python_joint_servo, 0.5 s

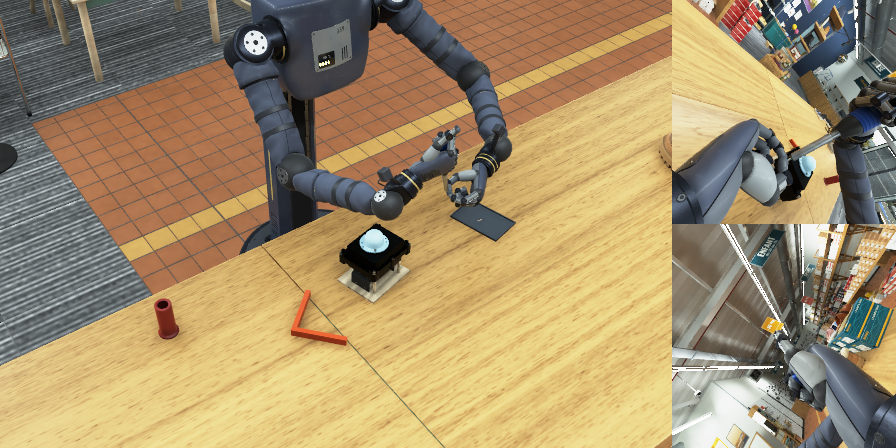R joints 43 6 -13 66 130 -72 17, 579 -26 389, -58 68 45, 81 55 21, 0, tips 67 94 79, 21 38 76, 5 30 66, -11 28 65, -28 40 74. L joints 45 30 -55 76 128 -38 19, 587 -6 183, -32 -95 -5, -93 30 23, 0, tips 18 -42 105, 19 -53 108, 7 -45 65, -10 -42 58, -22 -41 53. Torso joints 683. Base. Camera 1607 -1094 1415, -60 44 -67, 60 80 -1
right.servo_j([0.746, 0.106, -0.228, 1.155, 2.261, -1.264, 0.295])
right.gripper.move(0.000)
right.move_thumb(0.067, 0.094, 0.079)
right.move_index(0.021, 0.038, 0.076)
right.move_middle(0.005, 0.030, 0.066)
right.move_ring(-0.011, 0.028, 0.065)
right.move_little(-0.028, 0.040, 0.074)
left.servo_j([0.792, 0.525, -0.967, 1.332, 2.232, -0.662, 0.329])
left.gripper.move(0.000)
left.move_thumb(0.018, -0.042, 0.105)
left.move_index(0.019, -0.053, 0.108)
left.move_middle(0.007, -0.045, 0.065)
left.move_ring(-0.010, -0.042, 0.058)
left.move_little(-0.022, -0.041, 0.053)
torso.move(0.683)
base.move(0.000, 0.000, 0.000)

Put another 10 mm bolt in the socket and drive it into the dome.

right.servo_j([0.748, 0.105, -0.228, 1.155, 2.261, -1.266, 0.290])
right.move_thumb(0.064, 0.096, 0.080)
right.move_index(0.021, 0.038, 0.071)
right.move_middle(0.005, 0.031, 0.060)
right.move_ring(-0.011, 0.030, 0.060)
right.move_little(-0.028, 0.041, 0.072)
left.move_index(0.019, -0.052, 0.106)
left.move_middle(0.007, -0.044, 0.066)
left.move_little(-0.022, -0.041, 0.054)
